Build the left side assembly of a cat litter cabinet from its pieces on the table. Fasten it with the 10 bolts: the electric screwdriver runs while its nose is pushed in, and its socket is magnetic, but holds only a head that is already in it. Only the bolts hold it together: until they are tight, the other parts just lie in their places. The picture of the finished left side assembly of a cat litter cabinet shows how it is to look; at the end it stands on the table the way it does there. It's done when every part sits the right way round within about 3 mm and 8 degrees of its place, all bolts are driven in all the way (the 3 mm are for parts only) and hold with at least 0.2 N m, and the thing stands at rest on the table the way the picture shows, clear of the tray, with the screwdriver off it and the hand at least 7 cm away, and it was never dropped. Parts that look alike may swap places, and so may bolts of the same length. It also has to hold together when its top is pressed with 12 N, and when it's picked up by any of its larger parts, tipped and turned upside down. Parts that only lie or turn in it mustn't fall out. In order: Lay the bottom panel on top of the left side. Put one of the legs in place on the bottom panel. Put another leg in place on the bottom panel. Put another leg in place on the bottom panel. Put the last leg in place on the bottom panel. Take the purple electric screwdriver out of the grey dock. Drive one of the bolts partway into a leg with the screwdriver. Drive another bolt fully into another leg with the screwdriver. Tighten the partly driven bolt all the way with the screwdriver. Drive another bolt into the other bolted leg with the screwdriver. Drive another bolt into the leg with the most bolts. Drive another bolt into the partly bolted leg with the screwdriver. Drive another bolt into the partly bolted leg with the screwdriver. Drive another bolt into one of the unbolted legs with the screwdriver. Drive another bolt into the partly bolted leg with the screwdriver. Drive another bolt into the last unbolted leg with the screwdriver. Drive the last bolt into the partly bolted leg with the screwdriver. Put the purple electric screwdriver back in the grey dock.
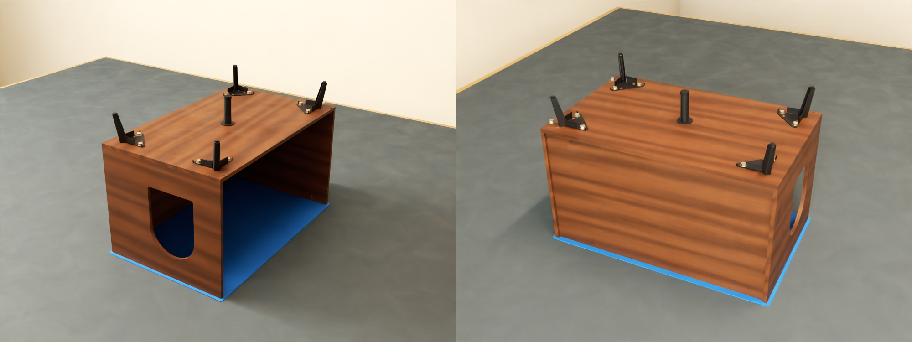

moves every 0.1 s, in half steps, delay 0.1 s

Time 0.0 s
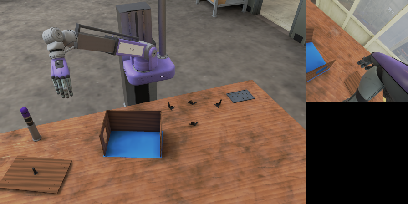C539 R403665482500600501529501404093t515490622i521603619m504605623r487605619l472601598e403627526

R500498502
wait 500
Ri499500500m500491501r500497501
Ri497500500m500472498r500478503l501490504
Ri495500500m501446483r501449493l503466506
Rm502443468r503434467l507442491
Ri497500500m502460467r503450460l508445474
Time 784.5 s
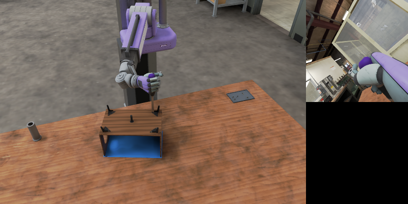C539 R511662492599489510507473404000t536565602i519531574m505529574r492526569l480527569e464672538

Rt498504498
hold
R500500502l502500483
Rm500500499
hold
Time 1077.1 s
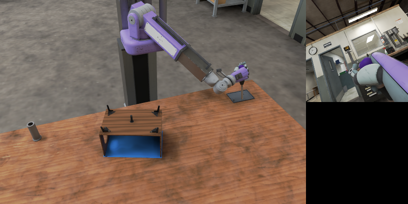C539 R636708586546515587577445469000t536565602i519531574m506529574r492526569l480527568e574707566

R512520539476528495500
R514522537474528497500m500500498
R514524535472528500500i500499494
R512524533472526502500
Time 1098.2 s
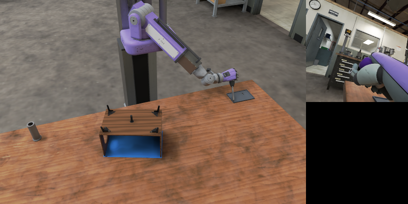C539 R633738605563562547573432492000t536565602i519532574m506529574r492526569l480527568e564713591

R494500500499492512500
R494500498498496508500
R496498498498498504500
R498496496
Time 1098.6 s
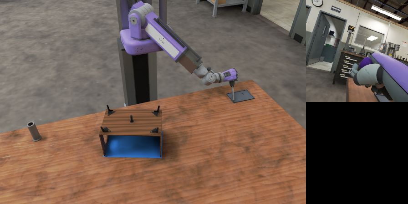C539 R632739605558566549577436495000t536565602i519532574m506529574r491526569l480527568e564711589

Rl502500485
R498498496
R498500496496500500500m500501499
R498504498494500500500
R496506498492498500500
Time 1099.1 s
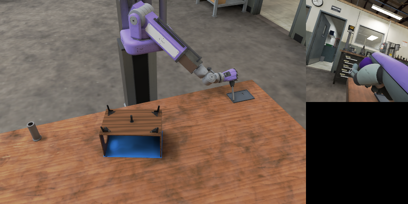C539 R632739605558566548577436495000t536565602i519532574m506529574r492526569l480527568e565711590

R496510498490498501500l503500485
R498512498488498501500
R498506498490500503500m500500498
hold
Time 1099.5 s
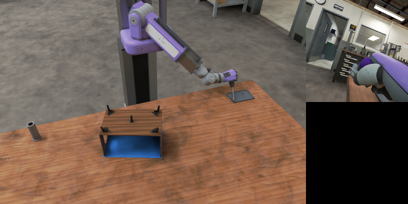C539 R632742605557569545577436499000t536566602i519532574m506529574r492526569l480527568e565712590

hold
hold
hold
Ri501498494m500499499r500503484
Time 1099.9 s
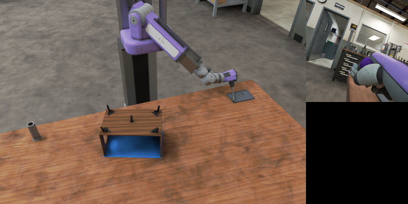C539 R632742605557569545578437499000t536565602i519532574m506529574r492526569l480527568e565712590

hold
hold
hold
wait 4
R498494498
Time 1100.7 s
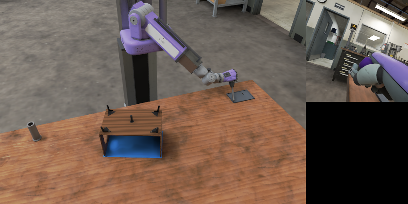C539 R632742605557569545578437499000t536565602i519531573m506529574r492526569l480527568e565712590

R498492498i500499494
R498490500
R498488500
R498476500504500500500m500500498
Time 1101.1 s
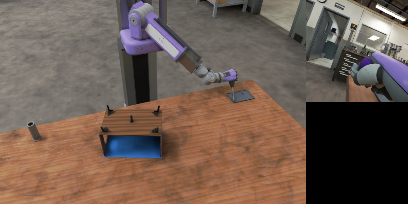C539 R632741605557570544578437500000t536565602i519531574m505529574r492526569l480527568e564711590

R498462496512500499500t498502499r499503484
R498454494514500499500i501499494
R496456494514500499500
R496472498m500501498
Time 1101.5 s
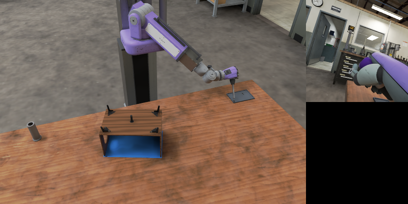C539 R632733605557565551577437493000t536565602i519531574m505529574r491526569l480527568e564706589

hold
R498496500500500498500
hold
hold
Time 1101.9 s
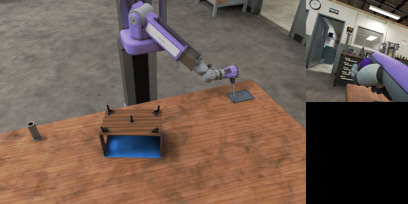C539 R632732604558563552577436492000t536565602i519531574m505529574r491526569l480527568e564706589

hold
Rt499503498m500500499
Rr500503484l502500485
hold
Ri502499494
hold
hold
Rl503501485
hold
Rm500499498
Rt498504499i501500494
hold
Rm500500499
Ri500499494
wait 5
Rt497503497
hold
hold
Rl502500486
hold
hold
Rt498503499
hold
Ri501498494
Rt498502499
Rm501500499
hold
Rl503501486
hold
Rt499503499
hold
Ri502499494m500501499
hold
hold
Rm499500498
Rt498504498i501500494
hold
hold
hold
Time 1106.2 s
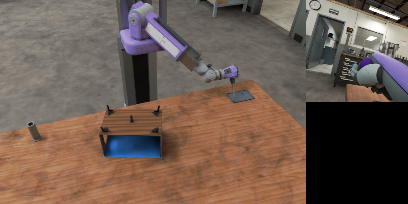C539 R632732605558563552577436492000t536566601i519532574m505529574r492526569l480527568e564706589

hold
hold
Ri500499494
hold
Rm501499499
hold
hold
hold
Rl502500486
hold
Rm500500498
Rt498503498
hold
hold
Ri501499494
hold
Rl503500485
Rm499500499
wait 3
R498488502
R498474504m500501498
R498458508498498498500
R497446512498494492500
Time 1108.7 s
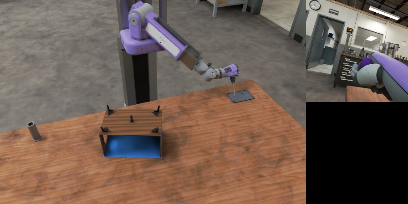C539 R632727605558563552576436493000t536566601i519532574m505529574r492526569l480527568e564702590

R495432516497490484500i501498494m501500499
R493422520497488478500
R491412525497486474500
R492408529496486472500
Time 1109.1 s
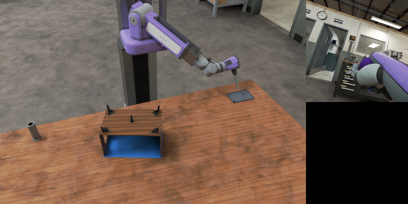C539 R631712610562556556567426500000t536565601i519531574m506529574r492526569l480527568e563695590

R494410528496486470500t497502499
R494414528498484470500
R493424524499486474500i501499494
R495434520499488476500
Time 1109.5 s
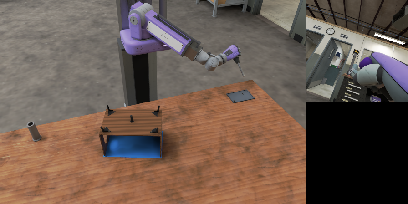C539 R630694615566544561550414507000t536565602i519531574m506529574r492526569l480527568e565687592

R495446516499490482500t498503499
R495456512499494488500
R494472506m500499498
R496486502
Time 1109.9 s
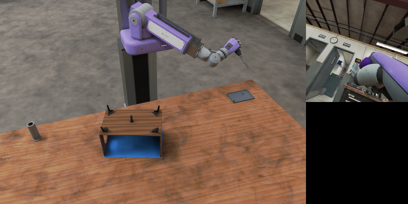C539 R630685618567538564542410510000t536565602i519531574m506529574r492526569l480527568e566683592

R498494500
Ri501500494
hold
hold
Rt498504498
Rl503501486
hold
Rt499503498
hold
Rm499500499
hold
Rl502500486
hold
hold
Ri501499494m501500499
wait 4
Rm500501499
hold
Rl503501486
hold
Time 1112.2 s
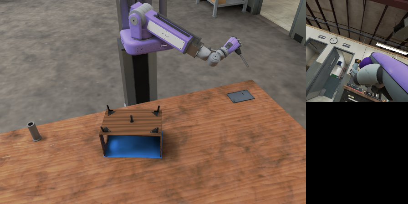C539 R630685618567538564542410509000t536565602i519532573m506529574r492526569l480527568e566683592

hold
Rm500500498
Rt498503499
hold
hold
Rm500499498
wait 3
Rm500500499l502500486
R498498500
R498500500498502502500i501498494
R502512496498504508500t497503498
R504528492499506512500
R503546488499508514500
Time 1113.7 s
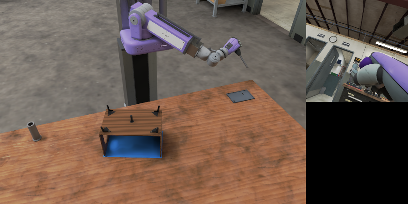C539 R630688618567540563546412508000t536565602i519531574m506529574r492526569l480527568e565684593

R503560486499512516500t498503498i501499494
R505574482499514520500
R507584480499514522500
R509594477499514522500
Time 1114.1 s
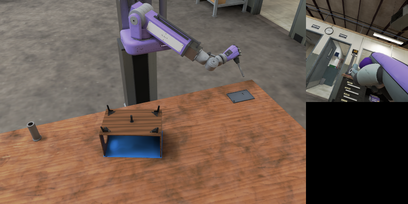C539 R632704614566548557557418502000t536565601i519531574m506529574r492526569l480527568e564692593

R507596478499514522500l503501486
R505592480499514522500
R501580480497514522500
R499568484497512518500
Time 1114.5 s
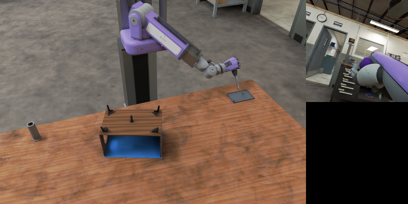C539 R634723609564557552568427495000t536565601i519531574m506529574r492526569l480527568e564703592

R499560486497508514500
R499550488499506510500i501500494
R497538490
R498524494
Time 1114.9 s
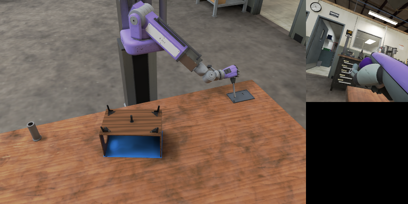C539 R634735607562561549573432492000t536565601i519531574m506529574r492526569l480527568e564711592

R498516496
R498508498
R498502500498500502500
R498496500
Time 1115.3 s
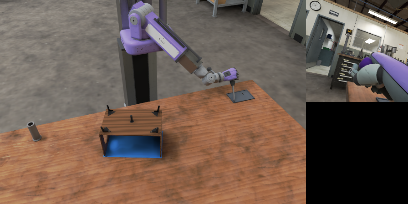C539 R634738606562561549573432492000t536565601i519532574m506529574r492526569l480527568e565713591

Rl502500486
hold
hold
hold
Rt499503499
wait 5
Rl503501485
hold
hold
Rt498503498
Ri500499494
hold
hold
hold
Ri501499494
hold
hold
Rm499500498
hold
hold
Rl502500486
Rm500500499
hold
Rm501500499
hold
hold
hold
hold
Rt498502499i501498494
hold
Rl503501485
R496498500498498504500
R492500502499492514500
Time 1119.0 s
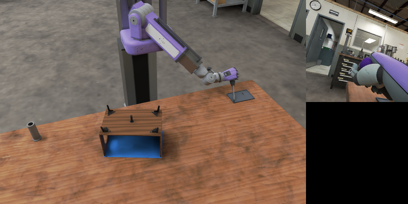C539 R634737606562562549573433492000t536565602i519531574m506529574r492526569l480527568e565712591

R488502503499486524500
R486502503500482528500i501499494
R486502501500482528500t498503499
R488500501500484528500
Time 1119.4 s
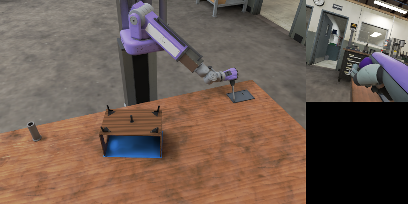C539 R631739607546570555584445500000t536565602i519531574m506529574r492526569l480527568e567707587

R488500503500486528500
R488498503500484528500
R486496503500482528500t498504498
R484496501502482528500i502500494l502500485
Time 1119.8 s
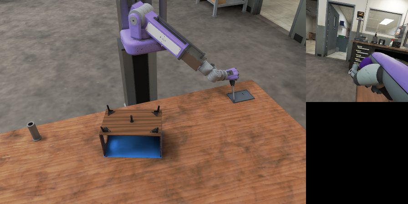C539 R628740608525576560592463509000t536565602i519531573m506529574r492526569l480527568e572701584

R486496501501486524500
R492496498
hold
hold
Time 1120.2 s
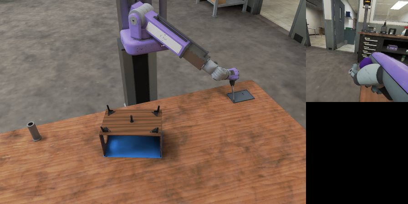C539 R625740608510578562595475516000t536565602i519532574m506529574r492526569l480527568e575699582

R498498498i501499494
R498500494
R498500492r500503484l503500485
R498498494t498504498m500500498
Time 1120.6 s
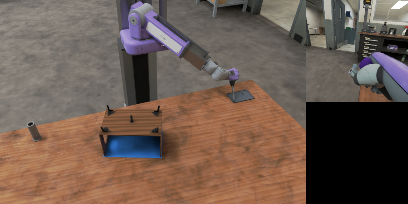C539 R625740607510578562595475516000t536565602i519532574m506529574r492526569l480527568e575699581

R500496494
R506496496498504500500
R514496495498510500500
R518498497498514500500i500499494
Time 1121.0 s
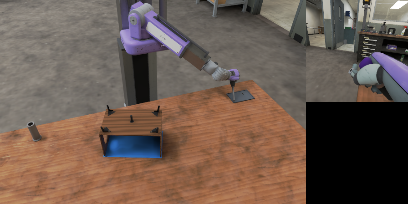C539 R627740606512578561596475513000t536565602i519532574m506529574r492526569l480527568e575699581

R522498497498516500500
R526498495500518498500
R526496493500518498500
R518498495498514500500
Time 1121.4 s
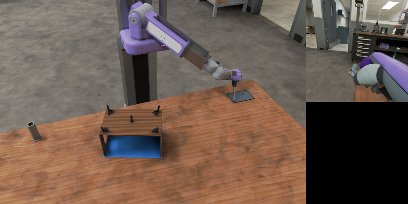C539 R633740605519578559597475502000t536566602i519532574m506529574r492526569l480527568e577699583

R508498498t498503497
R502498500i501499494
hold
Rt498502499
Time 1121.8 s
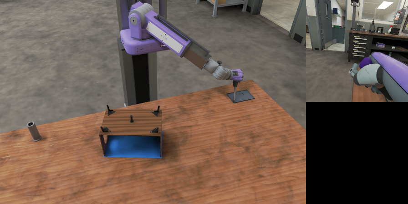C539 R634741605521578558597475499000t536566600i519532574m506529574r492526569l480527568e577699584

hold
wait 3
Rm499500499l503501485
Rt498502500
hold
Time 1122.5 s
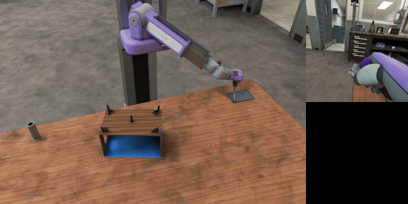C539 R634741605521579558597475499000t536566601i519532574m505529574r492526569l480527568e577699584

Rm500500499
hold
hold
hold
Rm501500499l502500486
Rr499503484
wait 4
Rt498503498r500503484
hold
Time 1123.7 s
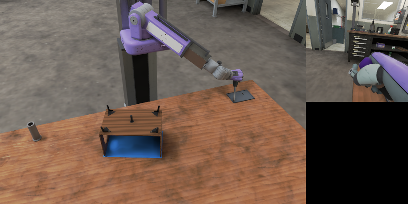C539 R634741605521578558597475499000t536565602i519532574m506529574r491526569l480527568e577699584

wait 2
Rl503501486
R496496498i502499494
R492494500500496500500
R492494500m499500498
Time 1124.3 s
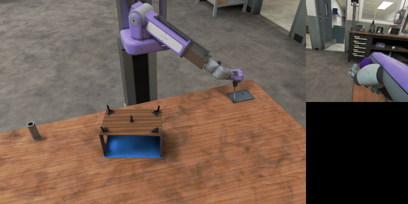C539 R634740605521578558597475499000t536565601i519532574m506529574r492526569l480527568e577699584

R494496498500496500500i501499494
R496498498498498500500
R498502498
R500506500494500500500
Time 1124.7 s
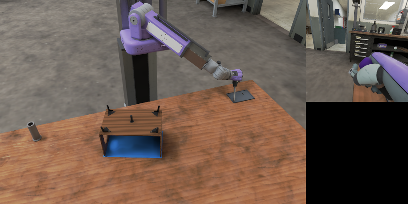C539 R633740605519578559597475501000t536565601i519531574m505529574r492526569l480528568e577699584

R500510500490500503500
R498512502490500503500
R498512502488500503500m501500499
R498508502490500501500l502500485
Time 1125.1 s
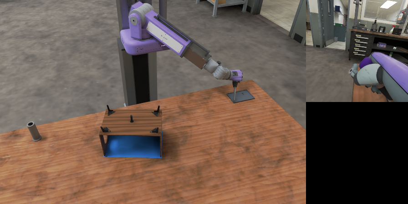C539 R633743605518582554597476503000t536565601i519531574m505529574r492526569l480528568e577700586

hold
hold
Rt499502499
hold
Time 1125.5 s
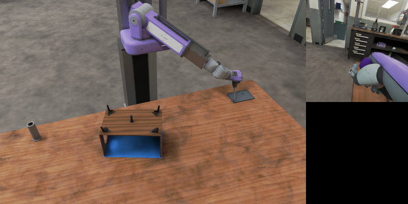C539 R633744605518584552597477504000t536565601i519532574m506529574r492526569l480527568e577700586

Rm500499499
Ri500499494
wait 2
Rl503500485
hold
Rm500500498
hold
R498494500
R500492502
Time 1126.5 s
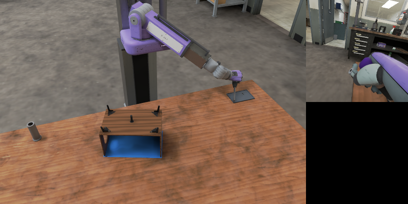C539 R633744605518584552597477504000t536565601i519531573m506528574r492526569l480527568e577699586

R500490502t498502499
R498490502m499501498
R496478500504500500500i501499494
R496464498510500499500
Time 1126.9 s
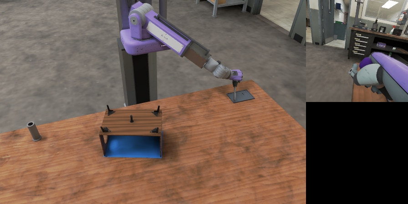C539 R633743606518583552597476503000t536565602i519531573m505529574r492526569l480527568e577698586

R498456496514500497500t498503499m500500499
R498456496514500497500
R500468496510500497500
hold
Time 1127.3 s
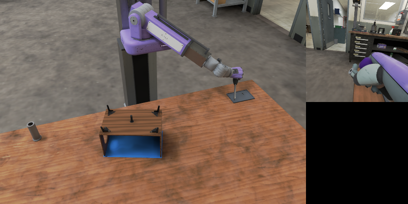C539 R633735605520577560597475501000t536565602i519531573m505529574r492526569l480527568e576694584

hold
hold
Rm501500498
hold
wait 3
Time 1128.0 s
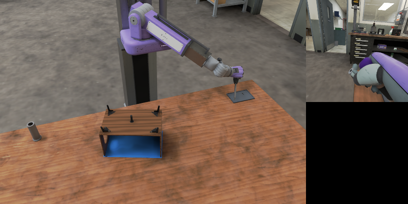C539 R633734605520577561597474501000t536565602i519531573m506529574r492526569l480527568e577695583

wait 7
Rm500499499
hold
Rt498504498
Rm499500499
hold
hold
Rm500500498
Rr500503484
hold
Rt498503498
Ri502498494
hold
hold
Rm501500499
Ri501499494
hold
hold
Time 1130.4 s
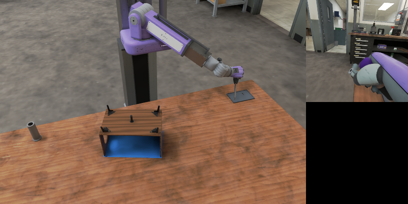C539 R633734605520577561597474501000t536565602i519531574m506529574r492526569l480527568e577695583

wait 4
Ri500500494m500501498
R498492500
R498478500
R498466494498502500500
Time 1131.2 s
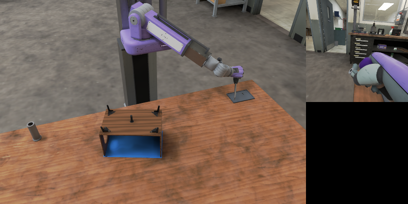C539 R633733605520577561597474501000t536565602i519532573m506529574r492526569l480527568e576693583

R495460480500506500500
R490456465502510498500m499500499
R485452445506512496500
R480450431506514494500
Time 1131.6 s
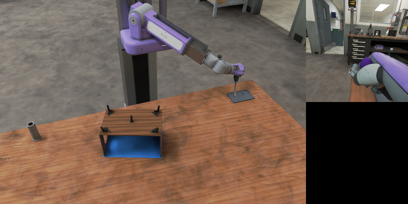C539 R632724599525575562596473494000t536565602i519532573m505529574r492526569l480527568e573687579

R475446419506518494500
R469446416508520494500
R467446414508520494500i501499494
R463446412508520492500m501499498
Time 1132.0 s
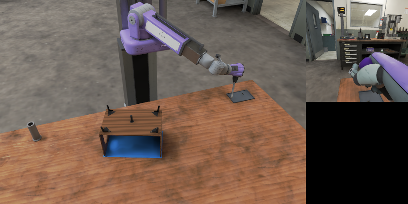C539 R627713581537570562593469480000t536565602i519532573m505529574r492526569l480527568e564681569

R457446414508522492500
R451444417508522492500
R447448419506520492500
R445452417506520492500m500500499
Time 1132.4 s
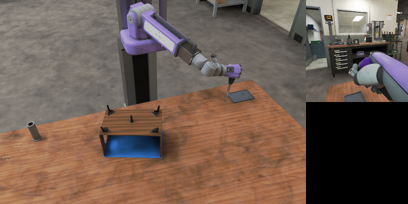C539 R618702563550563559587465464000t536565602i519532573m506529574r492526569l480527568e552676559

R441452417508520492500
R435452419508520492500
R434454424508518492500
R434456428508518492500
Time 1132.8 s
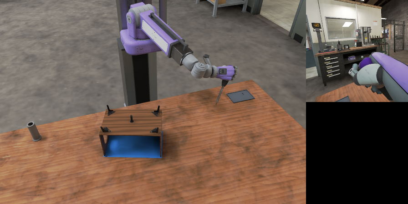C539 R606693546562556555578463451000t536565602i519532573m506529574r492526569l480527568e539672551

R432456428508520492500t498502499
R430456428507520490500i502499495
R426458430507520490500r499503484
R424458434507518490500
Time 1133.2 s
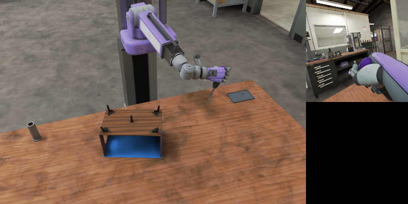C539 R592684531573548549568461438000t536565602i519531574m506529574r492526569l480527568e526668544

R422458438505518490500
R419456440505518490500
R417458445507518490500t498503499i501499494
R415462449507518490500r500503484
